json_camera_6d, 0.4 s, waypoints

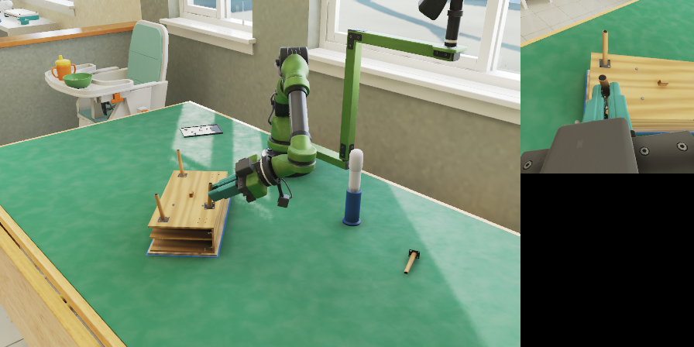R -103 44 1223, -88 35 32, -1 -69 73, 8. Camera 717, 0 -91 -42
{"arm": {"position": [-0.103, 0.044, 1.223], "rotation": [-0.475, -0.636, -0.608, -0.012, -0.686, 0.727], "gripper": 0.008}}

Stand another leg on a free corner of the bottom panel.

{"arm": {"position": [-0.120, 0.063, 1.242], "rotation": [-0.439, -0.771, -0.461, 0.074, -0.543, 0.837], "gripper": 0.000}}
